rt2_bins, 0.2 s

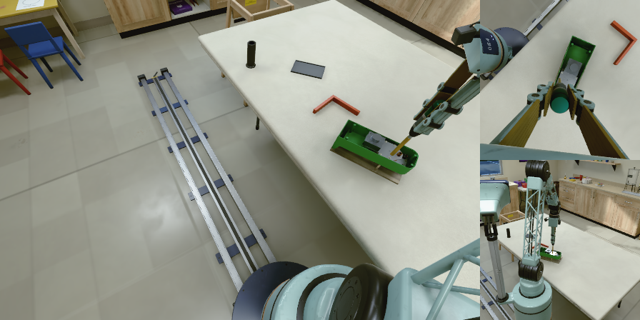R 465 -239 248, 1 2 -100, 94 -34 0, 32. Base. Head 2 57. Camera 50 213 664, 55 2 -84, 4 -100 0

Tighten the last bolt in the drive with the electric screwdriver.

0 127 127 123 128 128 128 255 128 128 128 128 128
